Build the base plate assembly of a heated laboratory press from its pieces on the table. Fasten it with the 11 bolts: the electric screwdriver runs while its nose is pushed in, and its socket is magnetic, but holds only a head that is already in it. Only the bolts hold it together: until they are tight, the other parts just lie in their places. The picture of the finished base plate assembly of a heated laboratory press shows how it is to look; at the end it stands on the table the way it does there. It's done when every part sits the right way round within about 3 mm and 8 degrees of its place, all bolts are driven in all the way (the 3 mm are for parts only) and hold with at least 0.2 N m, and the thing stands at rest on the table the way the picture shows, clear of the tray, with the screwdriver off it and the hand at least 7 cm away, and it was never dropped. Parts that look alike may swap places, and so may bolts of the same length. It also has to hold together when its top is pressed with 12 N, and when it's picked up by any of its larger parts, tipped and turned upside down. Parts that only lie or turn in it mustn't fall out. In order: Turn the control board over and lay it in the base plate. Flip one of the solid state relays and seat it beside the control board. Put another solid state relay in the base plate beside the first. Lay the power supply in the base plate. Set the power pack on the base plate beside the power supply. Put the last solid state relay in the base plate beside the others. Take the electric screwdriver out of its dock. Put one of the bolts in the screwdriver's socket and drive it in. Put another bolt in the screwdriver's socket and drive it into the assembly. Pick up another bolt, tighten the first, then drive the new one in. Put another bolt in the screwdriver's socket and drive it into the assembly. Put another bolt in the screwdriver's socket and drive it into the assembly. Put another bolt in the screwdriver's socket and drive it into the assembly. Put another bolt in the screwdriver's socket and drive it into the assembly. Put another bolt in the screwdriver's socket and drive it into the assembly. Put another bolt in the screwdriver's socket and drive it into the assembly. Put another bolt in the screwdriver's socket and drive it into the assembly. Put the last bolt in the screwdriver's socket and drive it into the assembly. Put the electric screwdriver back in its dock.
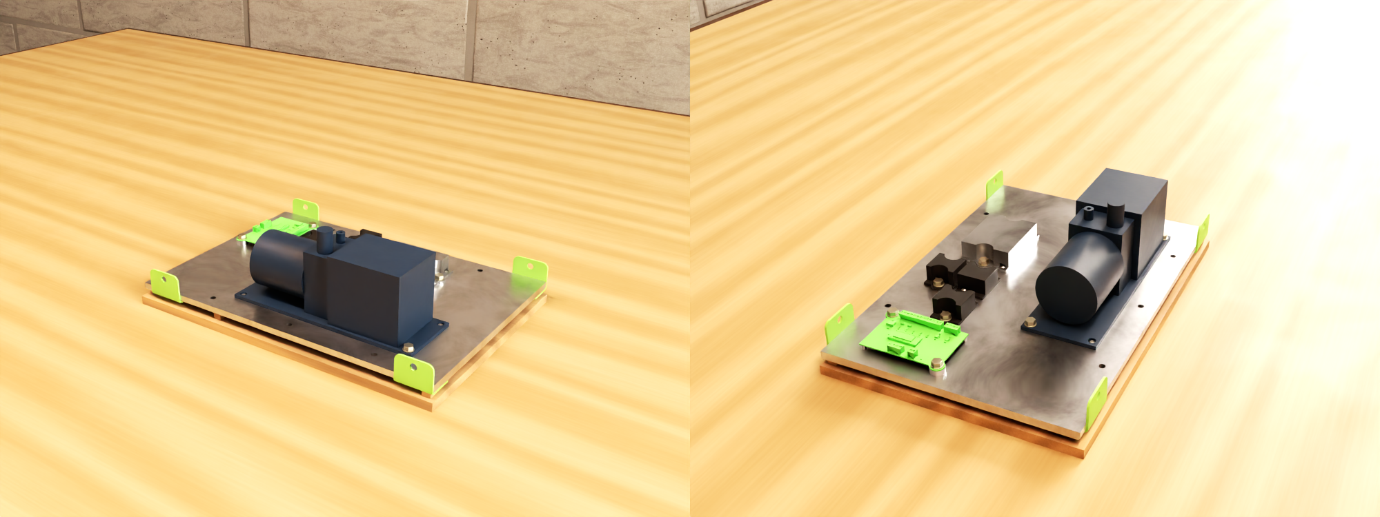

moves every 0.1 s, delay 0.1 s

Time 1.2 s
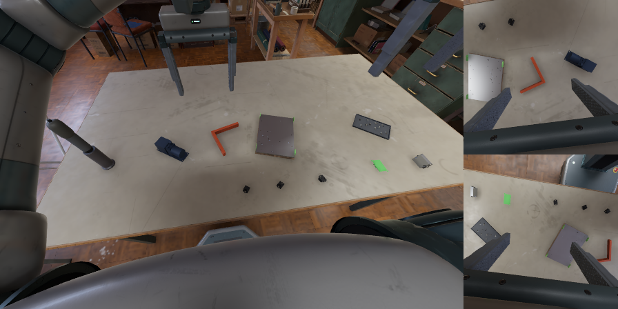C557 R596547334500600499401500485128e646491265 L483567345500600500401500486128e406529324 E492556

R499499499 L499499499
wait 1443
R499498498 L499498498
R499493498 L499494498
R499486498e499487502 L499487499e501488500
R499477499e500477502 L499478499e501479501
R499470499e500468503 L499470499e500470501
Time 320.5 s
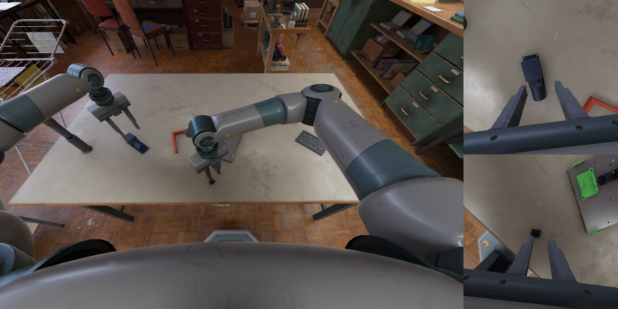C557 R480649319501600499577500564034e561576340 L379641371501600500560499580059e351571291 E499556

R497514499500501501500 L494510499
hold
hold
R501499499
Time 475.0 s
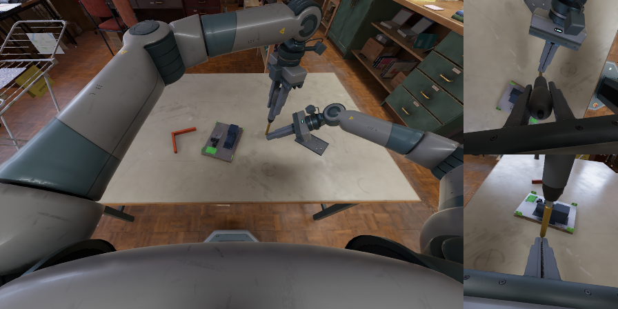C557 R544643369419558507508500600001e649585298 L542603369498600500537501407034e462543343 E499556

L499500500
L498500498
L498499497
L499499496
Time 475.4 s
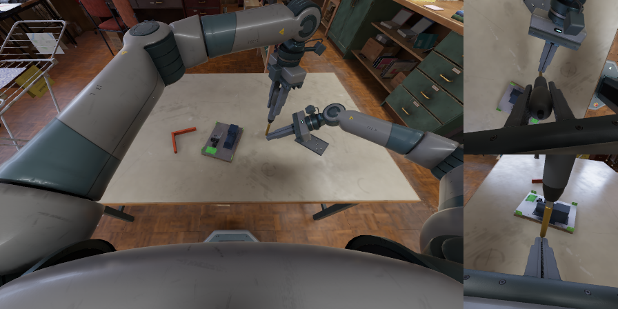C557 R544643369419558507508500600001e649585298 L542603369499600500536501407034e462543343 E499556

L500499497
L501500498
L501500500
L499500501
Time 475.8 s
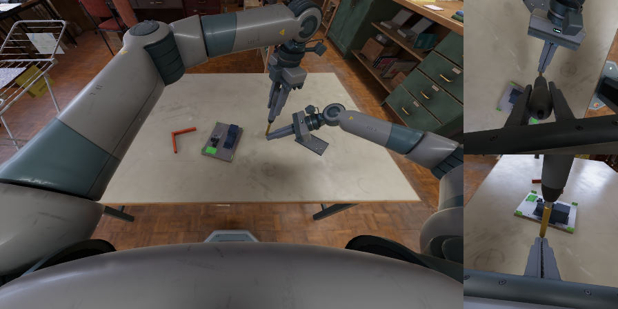C557 R544643369419558507508499600001e649585298 L543603369498600501536501407034e462543343 E499556

L497500500
L497498499
L498498498
L499498498500503501500
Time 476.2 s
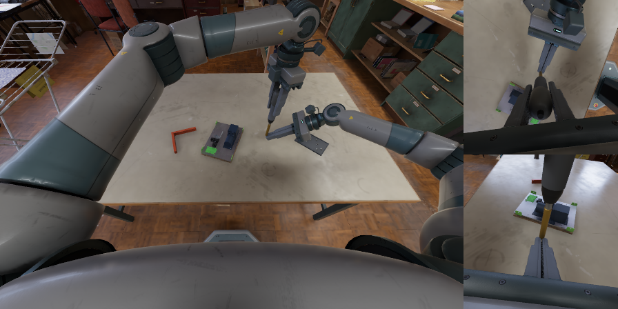C557 R544643369419558507508499600001e649585298 L542603369499600500536500407034e462543343 E499556

L499499499500505501500
L499499499500506500500
L498499499500506500500
hold
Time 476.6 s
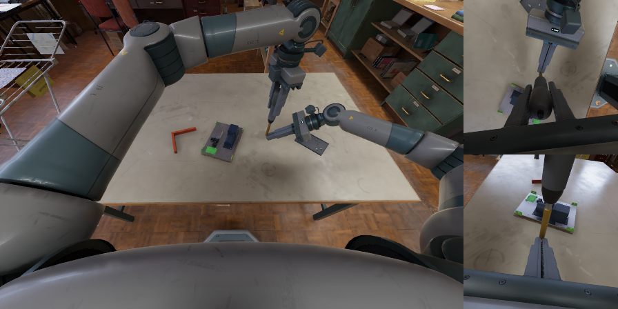C557 R544643369419558507508499600001e649585298 L542603369499600500531500405034e462543343 E499556

hold
R499498499
hold
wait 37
R499499499500500500514
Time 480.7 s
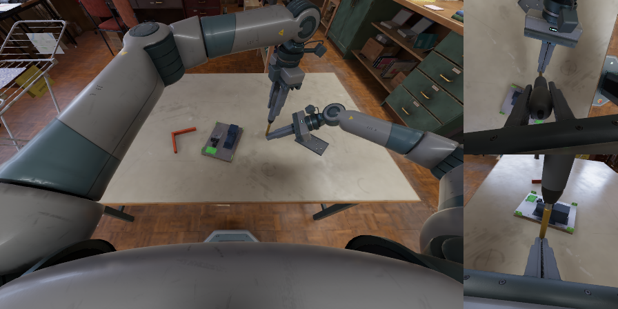C557 R544643369419558507508499600001e649585298 L542603369499600500529500404034e462543343 E499556

R499499499500500500508
R499499499500500500497
hold
R499499499500500500497
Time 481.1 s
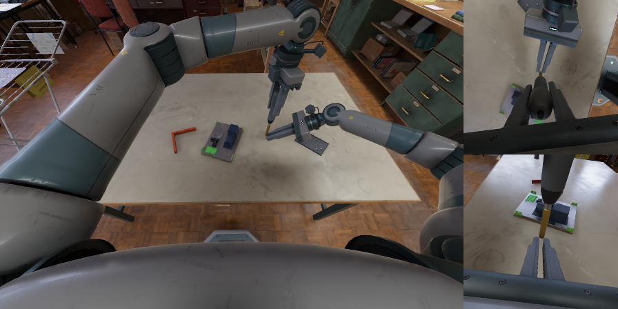C557 R544643369419558507508500600012e649585298 L542604369499600500529500404034e462543343 E499556

hold
hold
hold
hold
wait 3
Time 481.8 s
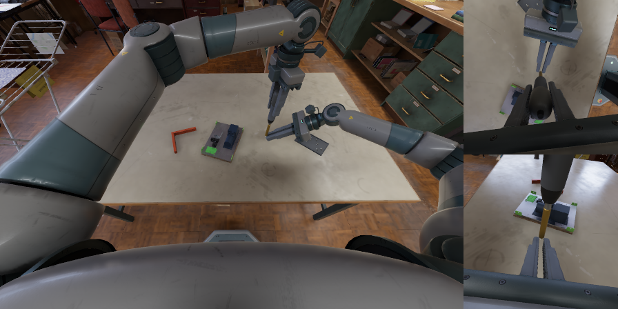C557 R544643369419558507508500600009e649585298 L542604369499600500529500404034e462543343 E499556

hold
hold
hold
hold
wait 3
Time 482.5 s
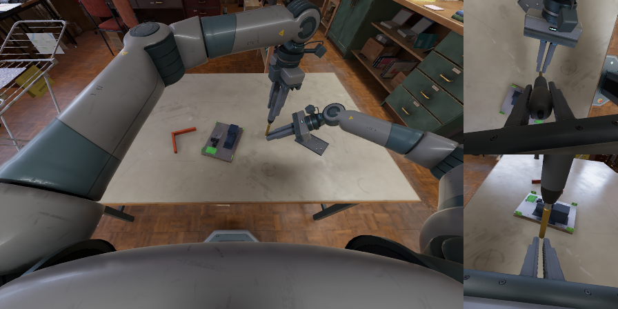C557 R544643369419558507508500600009e649585298 L542604369499600500529500404034e462543343 E499556

hold
hold
hold
hold
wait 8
